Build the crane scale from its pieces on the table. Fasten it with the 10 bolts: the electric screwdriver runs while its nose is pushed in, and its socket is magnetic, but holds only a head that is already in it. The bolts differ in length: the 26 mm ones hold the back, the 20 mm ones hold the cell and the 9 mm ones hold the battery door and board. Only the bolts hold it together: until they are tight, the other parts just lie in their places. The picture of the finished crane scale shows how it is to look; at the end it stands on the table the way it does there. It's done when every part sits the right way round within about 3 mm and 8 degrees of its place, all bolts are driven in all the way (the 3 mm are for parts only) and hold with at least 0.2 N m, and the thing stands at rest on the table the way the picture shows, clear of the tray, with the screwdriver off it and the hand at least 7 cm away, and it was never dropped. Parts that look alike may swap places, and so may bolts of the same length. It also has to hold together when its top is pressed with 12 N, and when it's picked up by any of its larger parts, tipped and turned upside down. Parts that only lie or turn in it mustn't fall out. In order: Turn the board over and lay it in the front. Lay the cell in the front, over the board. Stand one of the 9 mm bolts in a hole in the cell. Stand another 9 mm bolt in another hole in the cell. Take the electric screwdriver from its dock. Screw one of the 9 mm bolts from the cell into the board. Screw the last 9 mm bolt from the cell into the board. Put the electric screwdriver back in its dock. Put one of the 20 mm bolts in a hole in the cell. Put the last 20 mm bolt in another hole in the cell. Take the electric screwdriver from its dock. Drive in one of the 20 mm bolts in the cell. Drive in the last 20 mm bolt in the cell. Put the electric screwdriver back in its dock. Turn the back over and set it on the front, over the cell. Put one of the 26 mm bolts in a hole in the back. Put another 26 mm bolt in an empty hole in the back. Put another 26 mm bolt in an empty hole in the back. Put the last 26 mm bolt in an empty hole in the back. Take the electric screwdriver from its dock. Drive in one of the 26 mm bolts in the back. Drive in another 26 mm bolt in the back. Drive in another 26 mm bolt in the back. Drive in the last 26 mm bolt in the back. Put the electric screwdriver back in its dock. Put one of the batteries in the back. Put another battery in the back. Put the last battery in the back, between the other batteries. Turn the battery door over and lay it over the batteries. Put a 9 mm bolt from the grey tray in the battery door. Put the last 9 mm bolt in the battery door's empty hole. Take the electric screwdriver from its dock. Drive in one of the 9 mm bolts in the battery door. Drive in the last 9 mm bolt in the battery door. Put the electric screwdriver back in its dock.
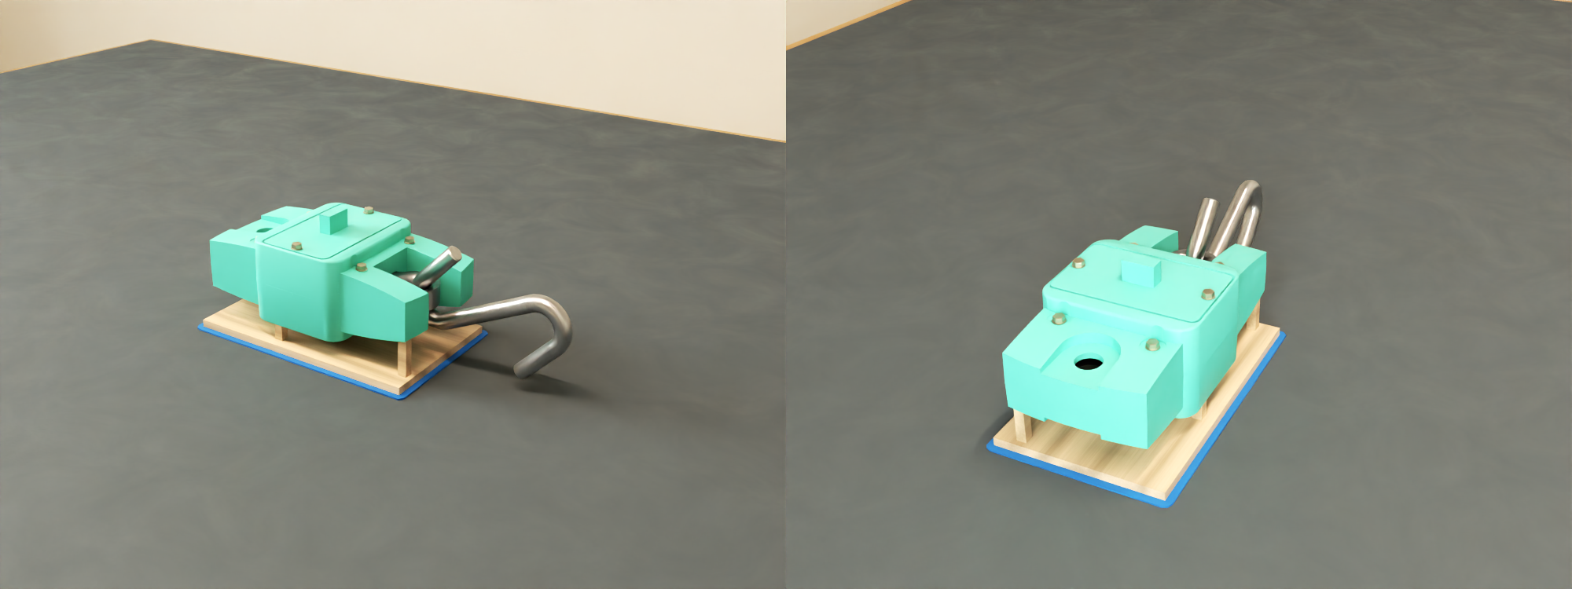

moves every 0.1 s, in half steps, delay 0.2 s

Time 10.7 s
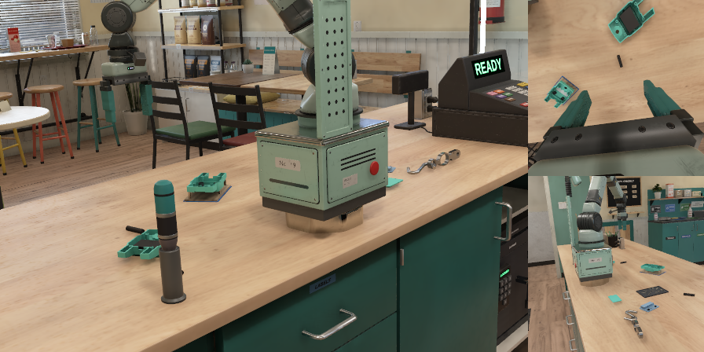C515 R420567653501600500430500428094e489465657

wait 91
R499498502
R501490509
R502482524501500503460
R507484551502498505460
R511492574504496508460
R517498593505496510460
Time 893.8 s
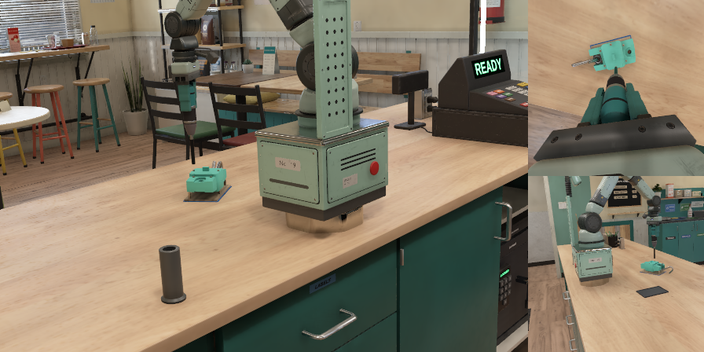C515 R447577728500600500475500403036e496466688

R500504500
hold
hold
hold
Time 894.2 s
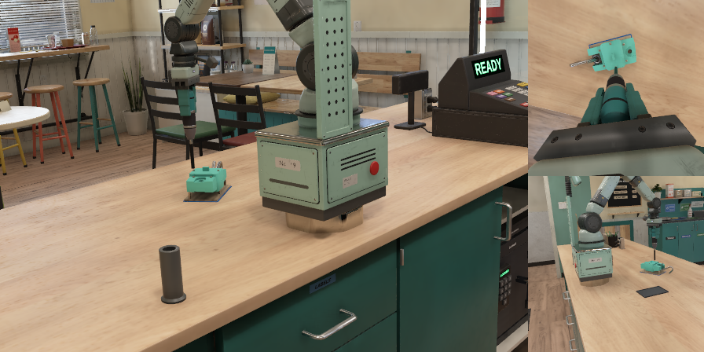C515 R446579728500600500475500403036e495467689

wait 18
R502500501
R504502499
R502502501
R497502501
hold
R499500497
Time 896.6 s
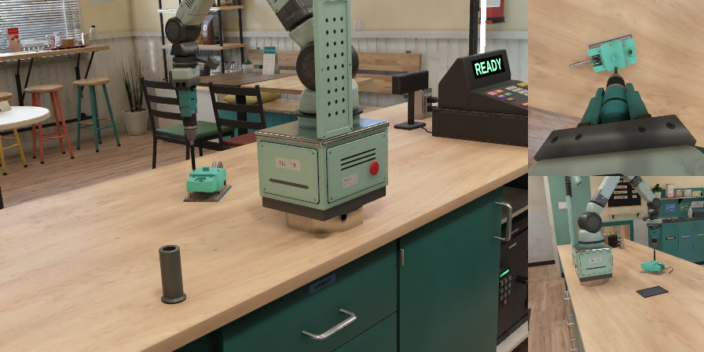C515 R447580728500600500475500403036e495467689

R501500496
R503500497
R505500498
R504500499
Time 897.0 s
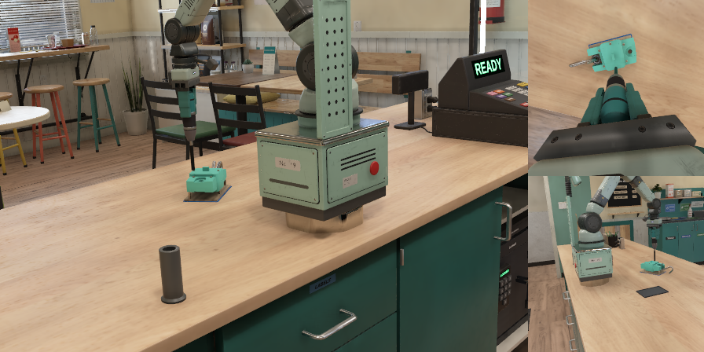C515 R447580728500600500475500403036e494467689

R504500501
R501500503
R499500502
R497498501
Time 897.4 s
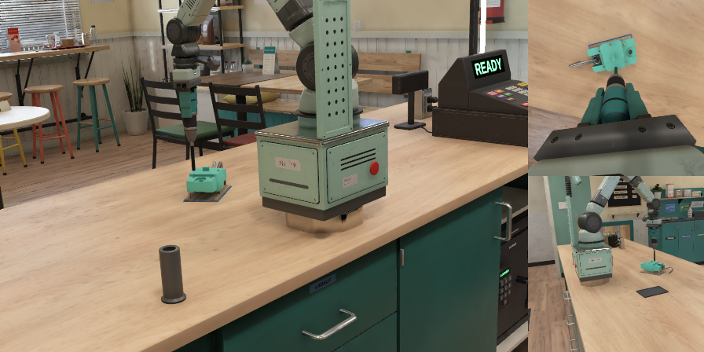C515 R447581728499600500476500403036e495467689

R498498499
R499498497
R501500498
R502502501
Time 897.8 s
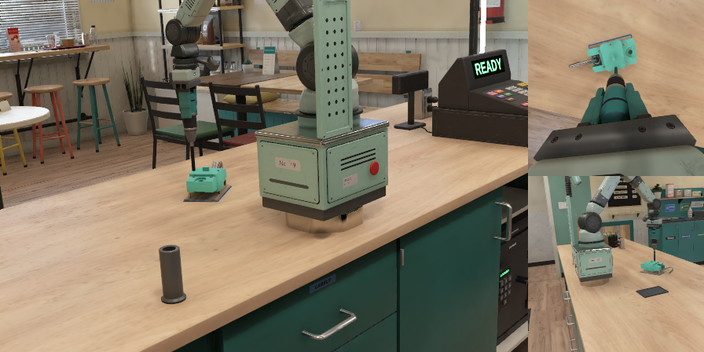C515 R447581728500600500475500403036e494468689

R501504503
R501506503
R500506500
R500508500
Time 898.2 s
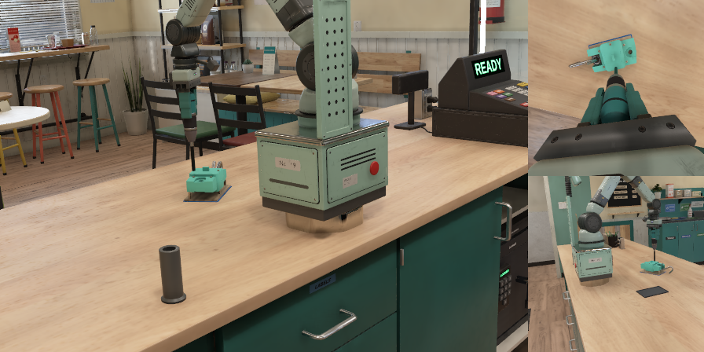C515 R447581728500600500475500403036e494468689

hold
R500506500
R500506500
hold
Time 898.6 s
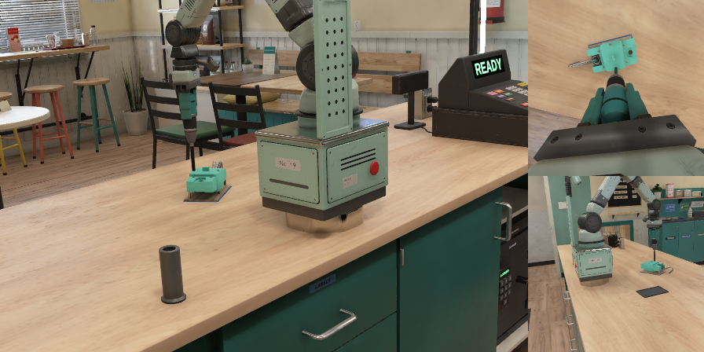C515 R447582728500600500477500403036e494468690

hold
R502506501
hold
hold
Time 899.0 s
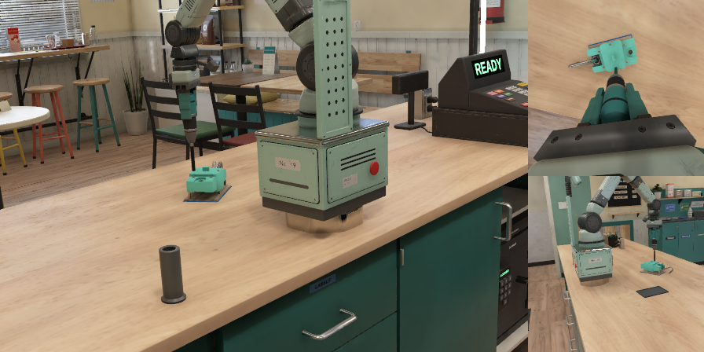C515 R447582728500600500476500403036e494468690

R500506500
hold
hold
hold
